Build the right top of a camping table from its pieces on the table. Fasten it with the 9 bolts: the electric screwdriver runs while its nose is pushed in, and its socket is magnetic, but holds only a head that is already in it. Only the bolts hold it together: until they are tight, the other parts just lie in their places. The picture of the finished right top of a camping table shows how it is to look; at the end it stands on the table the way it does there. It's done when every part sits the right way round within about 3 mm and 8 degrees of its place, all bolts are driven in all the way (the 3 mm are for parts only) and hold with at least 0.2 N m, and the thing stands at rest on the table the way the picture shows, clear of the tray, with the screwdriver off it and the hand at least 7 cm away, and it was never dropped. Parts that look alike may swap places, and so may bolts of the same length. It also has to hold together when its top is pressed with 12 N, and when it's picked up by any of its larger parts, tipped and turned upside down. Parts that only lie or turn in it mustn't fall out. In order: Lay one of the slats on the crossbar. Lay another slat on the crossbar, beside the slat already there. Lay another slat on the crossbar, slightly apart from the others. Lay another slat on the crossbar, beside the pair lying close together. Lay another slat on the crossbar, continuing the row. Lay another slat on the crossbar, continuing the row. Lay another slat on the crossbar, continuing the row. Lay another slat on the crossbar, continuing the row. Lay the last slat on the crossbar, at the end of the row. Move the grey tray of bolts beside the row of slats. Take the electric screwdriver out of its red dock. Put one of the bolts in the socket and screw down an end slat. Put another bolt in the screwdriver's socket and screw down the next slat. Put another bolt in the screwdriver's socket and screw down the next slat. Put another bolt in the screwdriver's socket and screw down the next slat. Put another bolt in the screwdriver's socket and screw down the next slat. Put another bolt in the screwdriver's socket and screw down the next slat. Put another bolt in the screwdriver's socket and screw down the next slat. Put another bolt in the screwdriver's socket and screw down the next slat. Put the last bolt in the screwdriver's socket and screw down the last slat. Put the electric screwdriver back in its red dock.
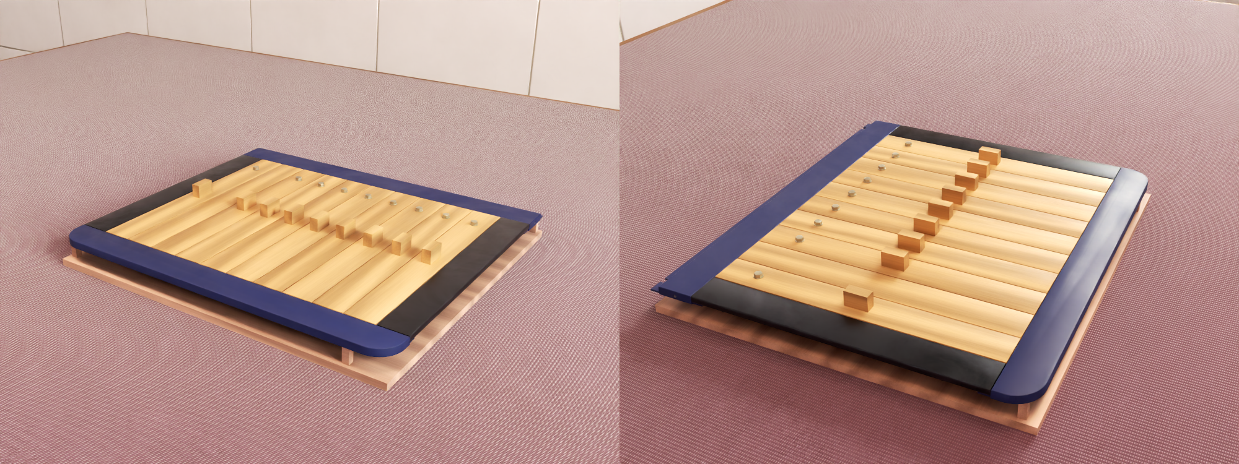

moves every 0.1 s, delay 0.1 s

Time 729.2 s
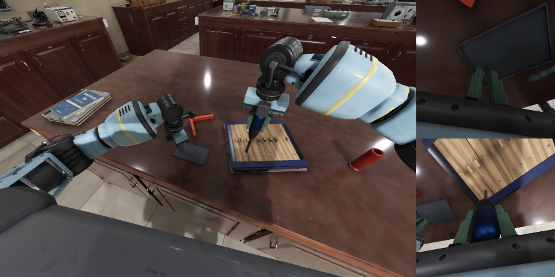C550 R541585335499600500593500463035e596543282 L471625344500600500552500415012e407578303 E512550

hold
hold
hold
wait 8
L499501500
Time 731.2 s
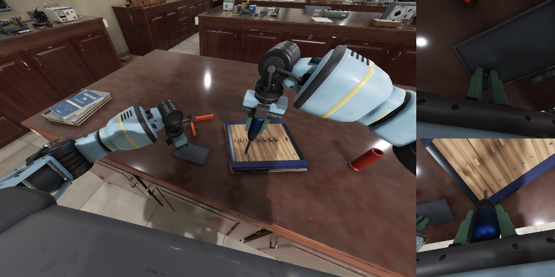C550 R541587334499600500593500463035e596544282 L470630344500600500551500414012e406580302 E512550

R500501500
R500501500 L500501500500500500497
L500501500500500500505
R500501500 L500501500500500500505
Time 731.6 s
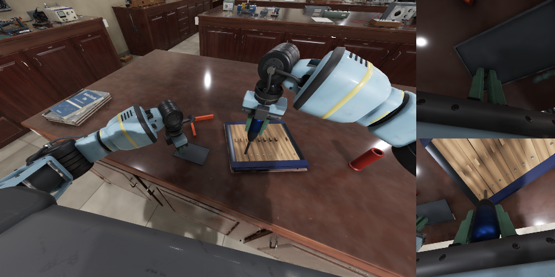C550 R541588334499600500593500463035e596544282 L470631344500600500551500414007e406580302 E512550

R500502500
L500501501500500500505
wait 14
R500501500 L500500500
L500497500
R500500500 L500495500500496500500
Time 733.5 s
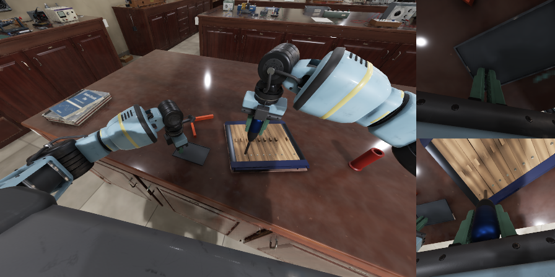C550 R541588334499600500593500463035e596544282 L470631344500600500551500414006e406580302 E512550

R500499499 L500493500500489500500
R500498499 L500494500500480500500
L501496500500471500500
L501500499500470500500e502504499
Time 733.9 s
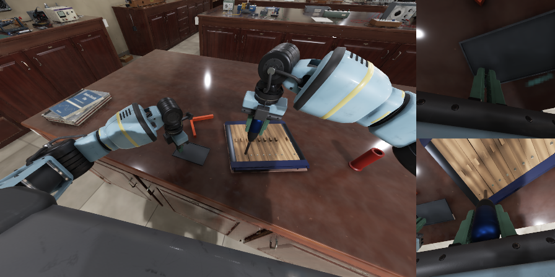C550 R541588334499600500593500463035e596544282 L470628344500600500565500424006e406581302 E512550

R500500500 L500504499500478500500
L500506500500487500500
R500501500 L500506500500494500500
R500501500 L500505500
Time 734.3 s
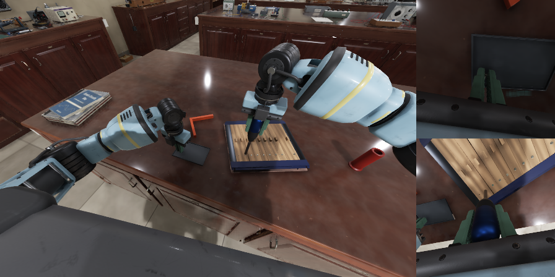C550 R541588334499600500593500463035e596544282 L470629344500600500587500450006e407582301 E512550

R500501500
hold
hold
L500500500500500500514
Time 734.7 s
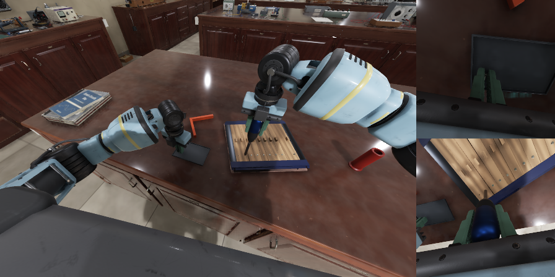C550 R541589334499600500593500463035e596544282 L470630344500600500587500451006e407583301 E512550

L500500500500500500505
hold
hold
hold
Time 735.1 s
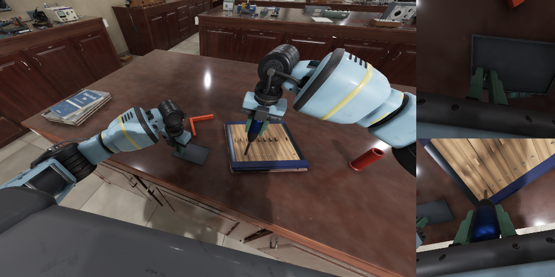C550 R541589334499600500593500463035e596544282 L471630344500600500587500451011e407583301 E512550

L500499500
L500496500
L500492500500501500500
L499489499500508500500
L499488499500520500500
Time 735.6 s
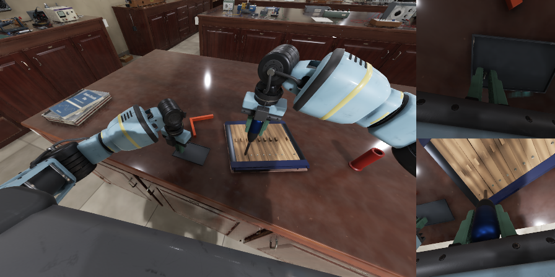C550 R541589334499600500593500463035e596544282 L470629344500600500587500451011e407582301 E512550

L499490499500532500500
L499495498500544500500
L499498498500552500500
L499499498500556500500
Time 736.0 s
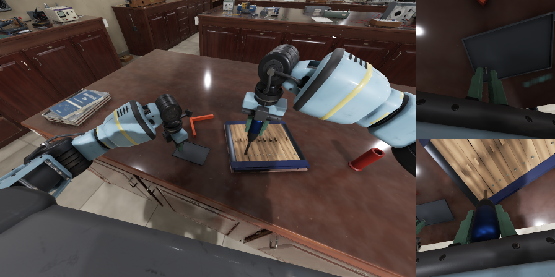C550 R541589334499600500593500463035e596544282 L470625344500600501556500417011e405579302 E512550

L499499498500556500500e494488503
L499499498500555500500
L499499498500554500500
L499499497500555500500
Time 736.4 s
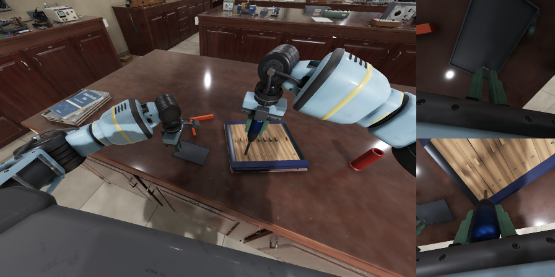C550 R541589334499600500593500463035e596544282 L470624343500600501476501403011e403574303 E512550

L499498498500556500500
L499499498500556500500
L499499498500555500500
L499499498500555500500e496490502
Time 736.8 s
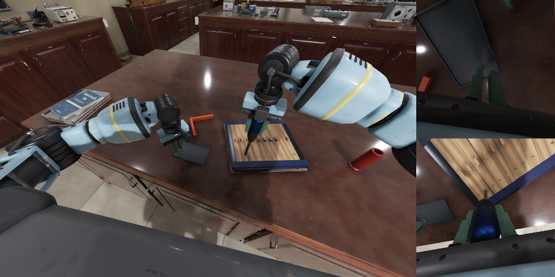C550 R541589334499600500593500463035e596544282 L469624342500600500412500453011e402571304 E512550

L499499498500553500500
L499501498500548500500
L499503498500537500500
L499504499500522500500
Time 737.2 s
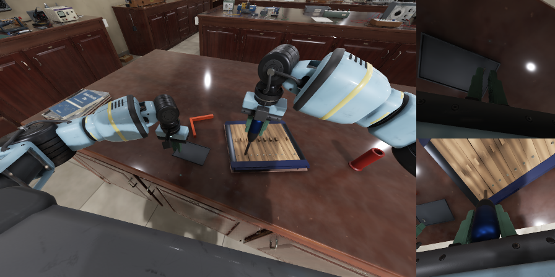C550 R541588334499600500593500463035e596544282 L469624341500600500404500530011e401568305 E512550

L500503500500510500500
L500502500
hold
hold
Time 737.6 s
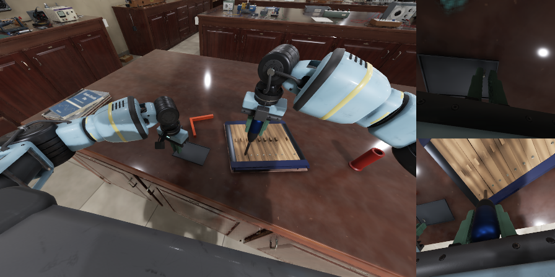C550 R541588334499600500593500463035e596544282 L469625341500600500413500549011e400568305 E512550

hold
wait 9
L500501500500500500503
L500504500
R501499500 L501508500500500500496
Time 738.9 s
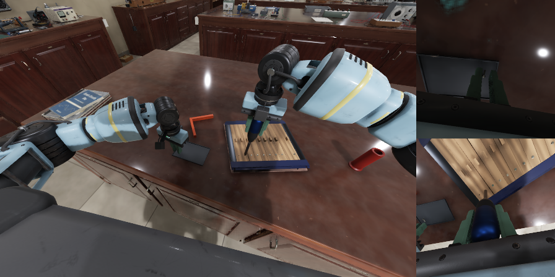C550 R541588334499600500593500463035e596544282 L469625341500600500413500549014e400568305 E512550

L501511501
R501500500 L500511501
L500508500
R500501499 L500505500
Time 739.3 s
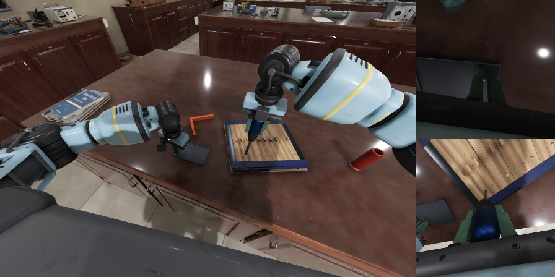C550 R541589334499600500593500463035e597544281 L469630341500600500413500549009e401570304 E512550

R500502499 L500503500
R500503500
R500502501
R500503501 L500502500500500500497
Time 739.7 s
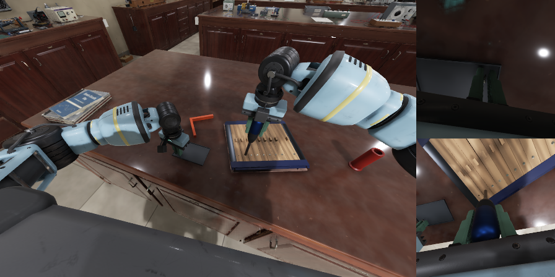C550 R541589334499600500593501463035e597545281 L469630341500600500413500549009e401570304 E512550

hold
R500504500 L499502500500500500497
hold
hold
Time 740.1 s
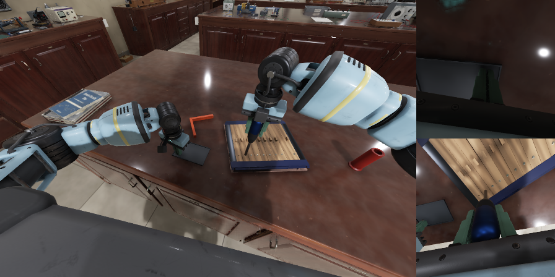C550 R541590334499600500593500463035e597545282 L469630341500600500413500549002e401570304 E512550

R500504500
L499502500500500500505
R500504500
hold
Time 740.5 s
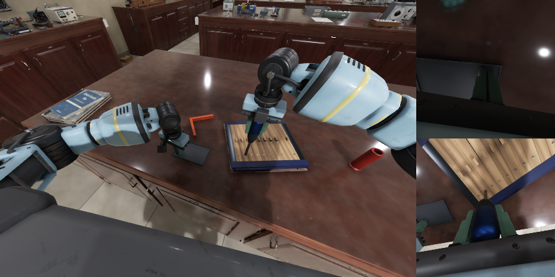C550 R541590334499600500593500463035e597545282 L469630341500600500413500549002e401570304 E512550

hold
R500504501
hold
hold
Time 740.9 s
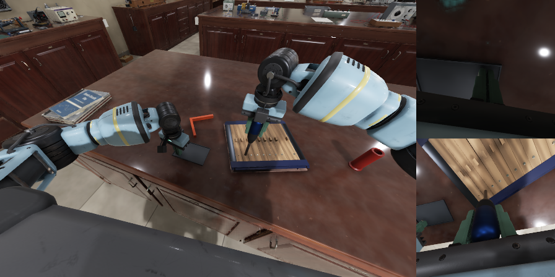C550 R541590334499600499593500463035e597545282 L469630341501600500413500549002e401570304 E512550

R500504500
hold
R500504500
hold
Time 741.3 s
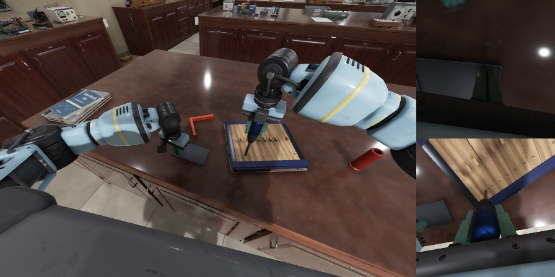C550 R541590334499600500593500463035e597545282 L469630341501600500413500549002e401570304 E512550

R500505500
hold
hold
hold
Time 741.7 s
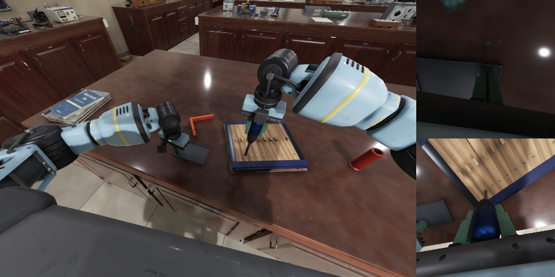C550 R541591334499600500593500463035e597546282 L469630341501600500413500549002e401570304 E512550

hold
hold
R500505500
hold
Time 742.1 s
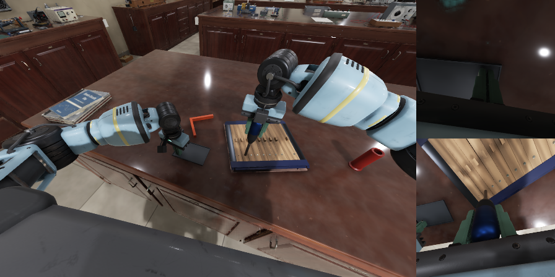C550 R541591334499600500593500463035e597546282 L469630341501600500413500549002e401570304 E512550

hold
hold
hold
hold
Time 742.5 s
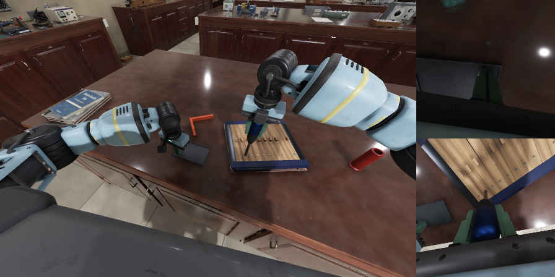C550 R541591334499600500593500463035e597546282 L469630341501600500413500549002e401570304 E512550

hold
R500505500
hold
hold
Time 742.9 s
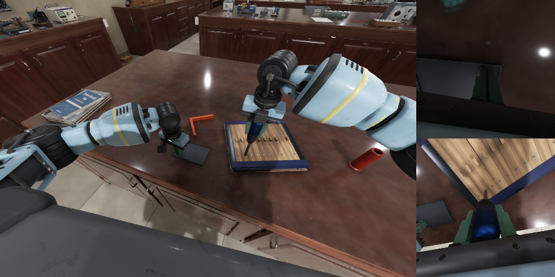C550 R541591334499600500593500463035e597546282 L469630341501600500413500549002e401570304 E512550

hold
hold
R500505500
hold
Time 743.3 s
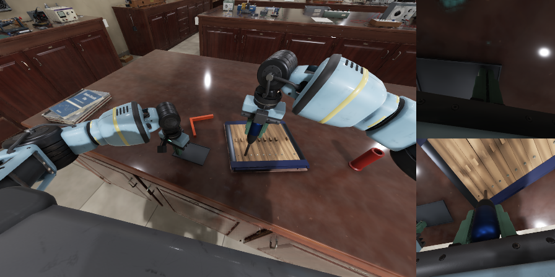C550 R541591334499600500593500463035e597546282 L469630341501600500413500549002e401570304 E512550

hold
hold
hold
hold
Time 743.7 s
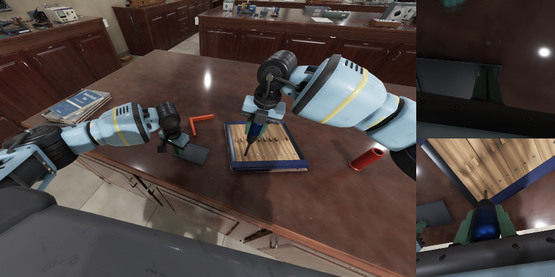C550 R541591334499600500593500463035e597546282 L469630341501600500413500549002e401570304 E512550

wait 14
L499501500
R500503500 L499498500
R500502500 L499492500
R500500500 L501482501500499500500
R500499500500499500500 L503477501500495499500
R500499500500497500500 L507477501499486497500
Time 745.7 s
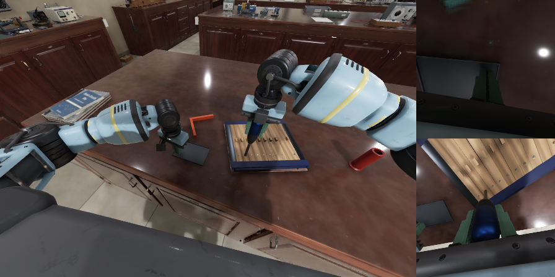C550 R541591334500600500593500463035e597546281 L469626341500600500412500548002e401569305 E512550

R500497500500496500500 L512482502498475495500e504495504
R500496500500497500500 L518489503497465494500
R500495500 L521495503495457493500
R500495500 L523499503494453492500
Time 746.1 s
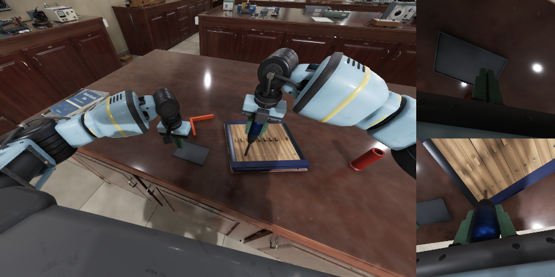C550 R541590334500600499594500467035e597545281 L474618342507600499401507515002e402567306 E512550

R500497500 L524500503492451492500
R500498500 L524499504490451492500
L524499504489452492500e510508501
L524500503487452493500
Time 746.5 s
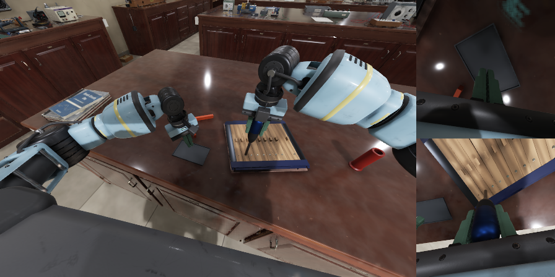C550 R541589334500600500595500467035e597545281 L484618344520598497418515444002e407572306 E512550

L524499503486453493500
L524499504484453493500
L523499504482454493500
L524498504481455493500
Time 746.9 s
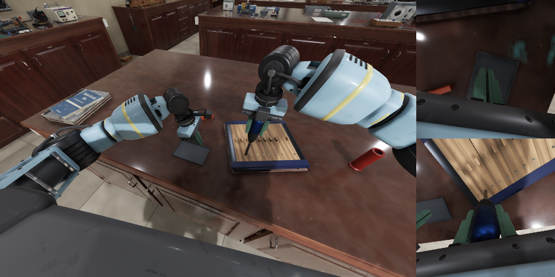C550 R541589334500600500595500467035e597545281 L495617345533594495477504403002e412576306 E512550

L523498504479455494500
L523498504478456494500e513508499
L523499503477458494500
L523499504476459494500
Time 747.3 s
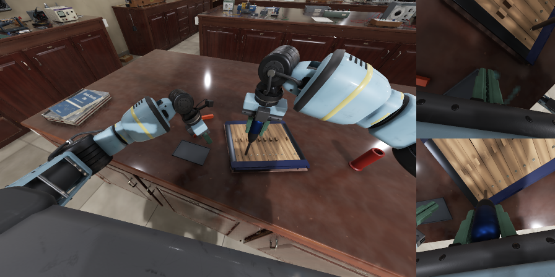C550 R541589334500600500595500467035e597545281 L505617347546589494541472413002e418581305 E512550

L522499503475460494500
L522498504474462495500
L521498504474464495500
L520499503474466495500
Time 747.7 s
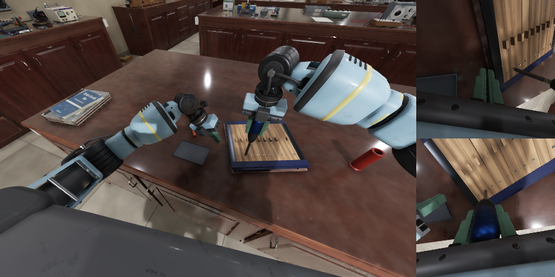C550 R541589334500600500595500467035e597545281 L515616348557582492576444467002e425585304 E512550

L519499503474468496500e512505498
L518498502474471496500
L517498502475473496500
L517499502475474496500
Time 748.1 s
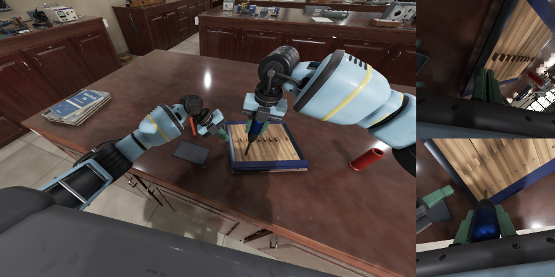C550 R541589334500600500595500467035e597545281 L524615350566575491573438528002e431588303 E512550

L516498503476476496500
L514498503478479497500
L513499502479481497500
L513498502480482497500
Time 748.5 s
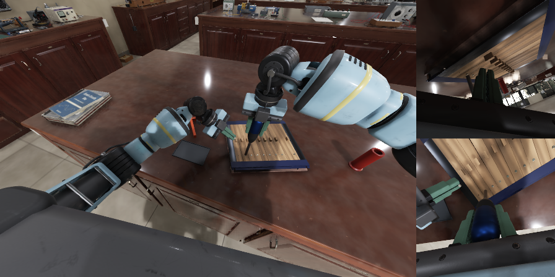C550 R541589334500600500595500467035e597545281 L530615351573568490552454572002e437590302 E512550

L512499502480483497500
L511500502482485498500
L510500501483487498500
L509501502484488498500
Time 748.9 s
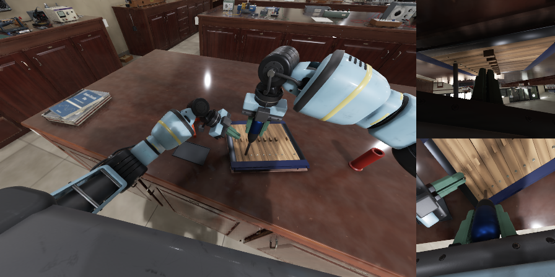C550 R541589334500600500595500467035e597545281 L536614351578562490530477593002e441592301 E512550

L509502502486489498500
L506503501490492499500
L504503500493495499500
hold
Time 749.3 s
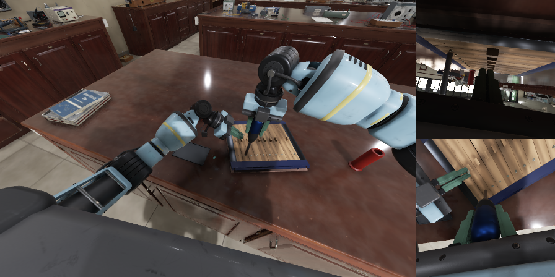C550 R541589334500600500595500467035e597545281 L539615352581558490514497599002e445593300 E512550

L500501500
hold
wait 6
R500497500
R501492501500501500500
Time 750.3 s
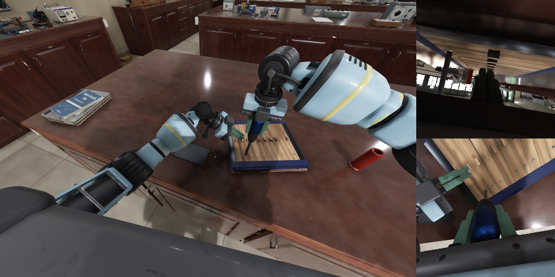C550 R541589334500600500595500467035e597545281 L540616352582557490513500599002e445593299 E512550

R503487504500502502500
R509483509501503507500
R516481515501503511500
R522481522502502516500
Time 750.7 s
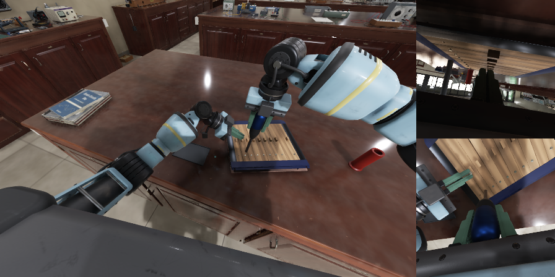C550 R543584336495600500593505465035e598543281 L540616352582557490513500599002e445593299 E512550

R526483527502501519500
R528485528502500519500
R524489525502500517500
R514499517502500512500
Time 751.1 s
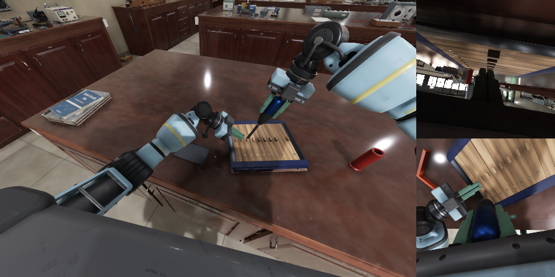C550 R554577347469595503588530464035e603544278 L540616352582557490513500599002e445593299 E512550

R505507509501500506500
R499508503
R497504501
R498502500
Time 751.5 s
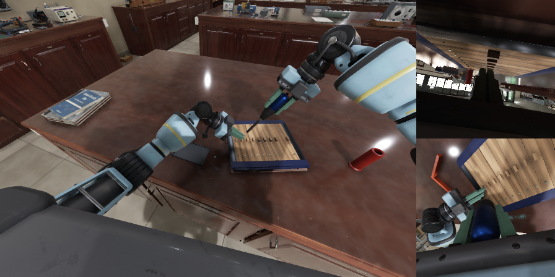C550 R557579352458591504584541464035e603547278 L540616352582557490513500599002e445593299 E512550

R500500499
hold
hold
hold
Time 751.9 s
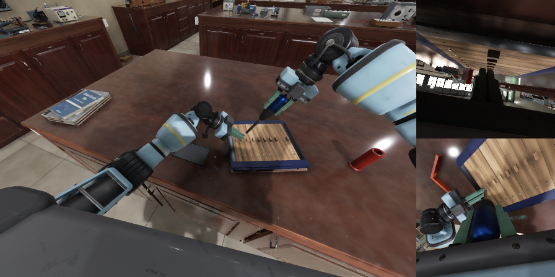C550 R557579352458591504584540464035e603547278 L540616352582557490513500599002e445593299 E512550

R500499500
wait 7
R499500499
R498501498
R497502497
R497503497
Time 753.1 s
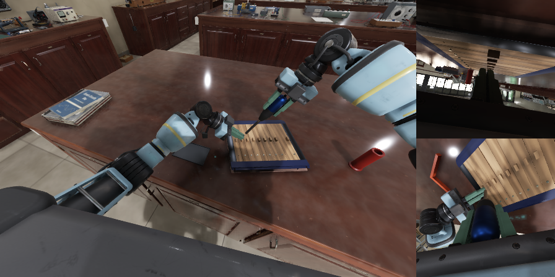C550 R556580351458591504584540464035e603547278 L540616352582557490513500599002e445593299 E512550

R497503498 L500499500
R498502499
R498502500
R498503500
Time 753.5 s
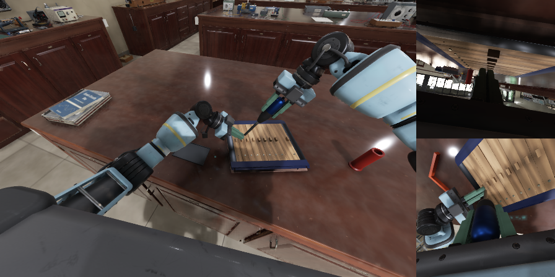C550 R555581350458591504584540464035e604548277 L540616352581557490513500599002e445593299 E512550

R498504500
R497505500
R497506500
R497507500
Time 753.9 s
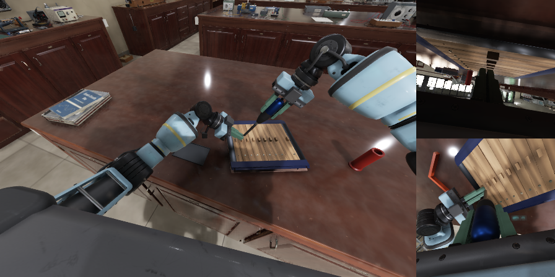C550 R555583351458591504584540464035e604549277 L539617352581558490512500599002e445593299 E512550

R497506500 L502496500500500499500
R498505500
L502496499500500499490
hold
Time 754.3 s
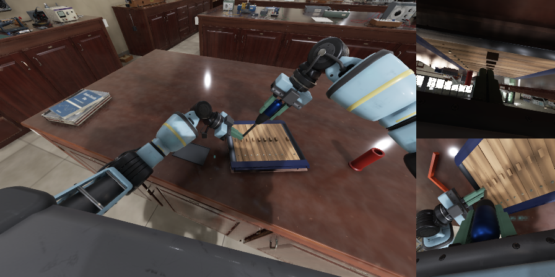C550 R554584351458591505584541464035e603550277 L539617352581558490512500599001e445593299 E512550

hold
R500501499 L502496500500500498505
R500499499 L502496500500500498490
R501498499
